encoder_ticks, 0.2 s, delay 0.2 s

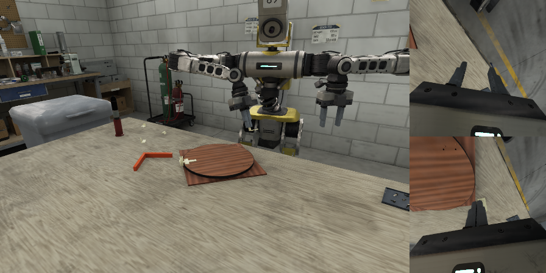R joints 99 34 -103 126 -102 60 46, 365 -20 146, 20 34 -92, -76 64 7, 0. L joints 102 76 -97 132 -85 91 -95, 320 279 171, 0 0 -100, -49 87 -1, 49. Torso joints 360. Base. Camera 1301 225 481, -84 -40 -37, -42 91 -4
3180,2437,873,3476,888,2727,2572,0,3209,2913,942,3546,1082,3088,967,49,360,0,0,2048

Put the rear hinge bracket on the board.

3188,2441,871,3482,941,2786,2872,0,3217,2911,947,3544,1092,3097,967,49,355,0,0,2048
